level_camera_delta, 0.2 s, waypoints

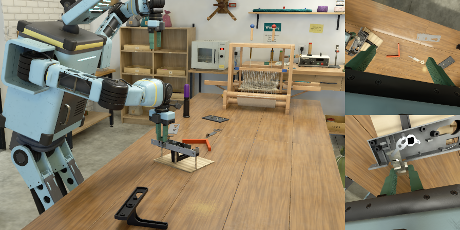R -42 515 1635, 0 100 0, 74 0 -67, 25. L -83 143 1974, 0 100 0, 24 0 97, 110. Base. Camera 637, 0 24 97, 100 -1 0

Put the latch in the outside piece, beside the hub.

R500503501500501500475 L500499500500500500500 B500500500
